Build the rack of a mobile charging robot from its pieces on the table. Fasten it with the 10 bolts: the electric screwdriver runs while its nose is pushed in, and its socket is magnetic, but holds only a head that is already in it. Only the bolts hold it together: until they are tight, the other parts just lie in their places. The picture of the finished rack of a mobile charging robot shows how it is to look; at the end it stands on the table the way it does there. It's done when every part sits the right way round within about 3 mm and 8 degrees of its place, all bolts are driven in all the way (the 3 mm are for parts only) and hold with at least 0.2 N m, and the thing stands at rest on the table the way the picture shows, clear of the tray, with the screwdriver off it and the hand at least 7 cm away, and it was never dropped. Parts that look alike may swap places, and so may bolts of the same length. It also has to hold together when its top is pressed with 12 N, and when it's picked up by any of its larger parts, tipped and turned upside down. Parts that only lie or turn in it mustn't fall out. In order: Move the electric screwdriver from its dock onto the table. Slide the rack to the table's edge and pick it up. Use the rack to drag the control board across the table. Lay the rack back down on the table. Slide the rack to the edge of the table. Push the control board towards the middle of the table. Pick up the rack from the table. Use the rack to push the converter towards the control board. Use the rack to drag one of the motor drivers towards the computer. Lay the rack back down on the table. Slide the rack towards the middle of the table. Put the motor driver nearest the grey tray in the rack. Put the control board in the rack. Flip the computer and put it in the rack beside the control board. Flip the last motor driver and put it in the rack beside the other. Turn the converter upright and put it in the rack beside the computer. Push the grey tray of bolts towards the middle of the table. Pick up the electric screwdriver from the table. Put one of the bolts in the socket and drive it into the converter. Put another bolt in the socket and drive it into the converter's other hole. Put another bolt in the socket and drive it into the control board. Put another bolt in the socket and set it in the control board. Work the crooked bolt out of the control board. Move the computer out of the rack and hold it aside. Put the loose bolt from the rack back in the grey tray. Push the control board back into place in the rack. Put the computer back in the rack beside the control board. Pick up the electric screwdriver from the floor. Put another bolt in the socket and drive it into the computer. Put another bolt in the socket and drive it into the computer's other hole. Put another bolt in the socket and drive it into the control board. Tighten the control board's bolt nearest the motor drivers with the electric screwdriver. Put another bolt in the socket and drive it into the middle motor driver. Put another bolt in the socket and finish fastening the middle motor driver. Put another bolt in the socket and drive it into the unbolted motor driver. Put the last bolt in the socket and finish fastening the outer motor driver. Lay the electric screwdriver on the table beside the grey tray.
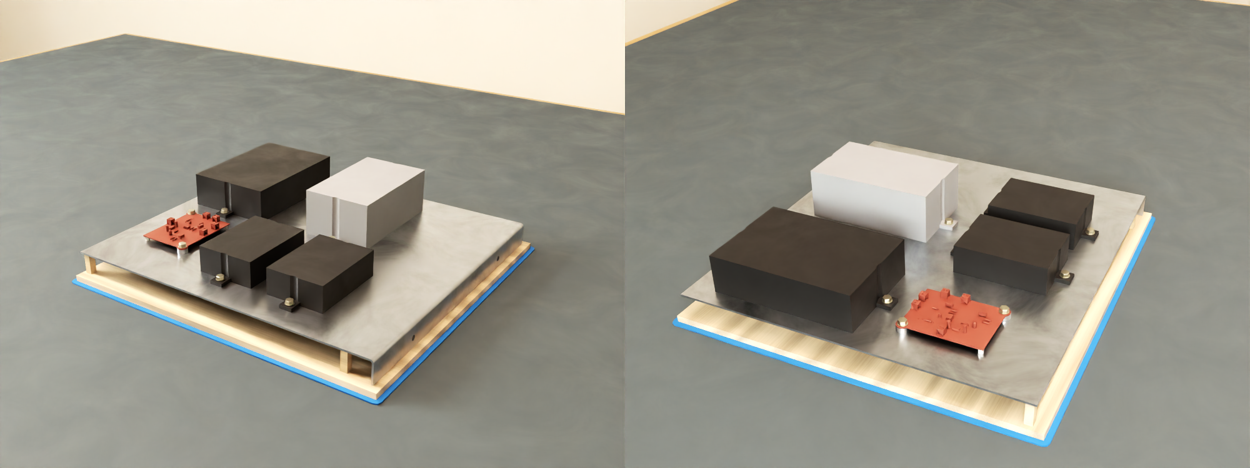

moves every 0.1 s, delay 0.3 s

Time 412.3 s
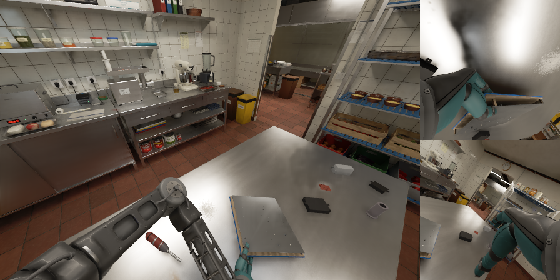C536 R610607257518588544534452581096t515488623i521606624m504606626r487607622e596595127 L534675301542507590499400508013t512476624i522449626m503445629r488443621e462609316 E543535

L505498504501504498500 B497488517
L505498504501504498500 B497488517
L505499503501504498500 B498488516
L506498503501503499500 B498488515
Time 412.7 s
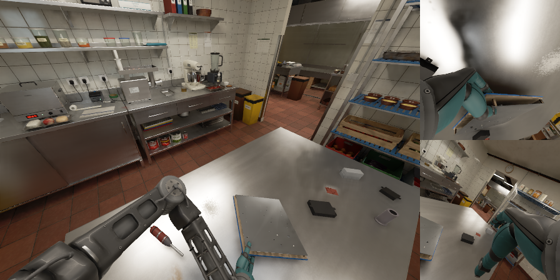C535 R612605256518588544534452581096t515488623i521606624m504606626r487606622e596593126 L538673301547506588499400508013t512476624i522449626m503445629r488443621e463606316 E543535

L506498503502503499500m503522487 B497489515
L506498503502503498500 B497490515
L506499503501503498500 B498491514
L505498503501503498500 B498491513
